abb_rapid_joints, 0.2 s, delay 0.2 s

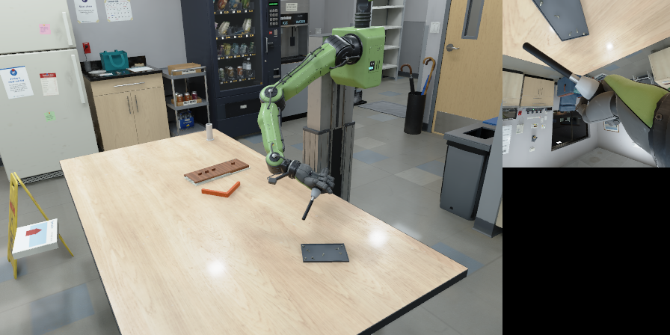R joints -25 62 64 53 -92, 429 -545 240, 94 6 34, 24 59 -77, 0, tips 35 64 102, 20 38 68, 5 37 67, -10 33 62. Torso joints 802. Base. Camera 1185 -1371 778, -76 52 -40, 58 82 -4
MoveAbsJ [-25.2,62.3,63.5,53.4,-92.1], vmax, fine, tool0;
g_MoveTo 0.0;
Set_thumb [34.7,63.7,102.4];
Set_index [19.9,37.7,67.8];
Set_middle [5.1,37.0,67.2];
Set_ring [-9.7,33.5,61.7];
Set_torso [802.2];
Set_base [0.0,0.0,0.0];

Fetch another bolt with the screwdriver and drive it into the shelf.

MoveAbsJ [-25.2,61.8,63.5,53.2,-92.5], vmax, fine, tool0;
Set_thumb [34.2,65.0,101.6];
Set_index [20.8,43.9,58.0];
Set_middle [5.1,46.0,57.2];
Set_ring [-9.8,43.5,53.7];
Set_torso [766.3];
